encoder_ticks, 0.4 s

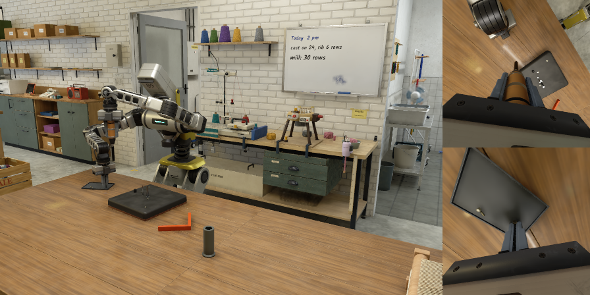R joints 69 36 -85 103 72 -87 -7, 419 -126 15, 0 0 -100, -96 28 0, 3. L joints 112 9 -85 71 109 -104 99, 458 1 316, 0 0 -100, -55 83 -1, 35. Torso joints 339. Base. Camera 1606 1366 666, -82 -52 -24, -54 84 0
2837,2462,1083,3220,2870,1059,1965,3,3326,2145,1076,2852,3284,864,3175,35,339,0,0,2048

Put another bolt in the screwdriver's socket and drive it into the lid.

2872,2458,1118,3222,2932,1006,1983,0,3327,2145,1077,2852,3284,864,3176,25,339,0,0,2048
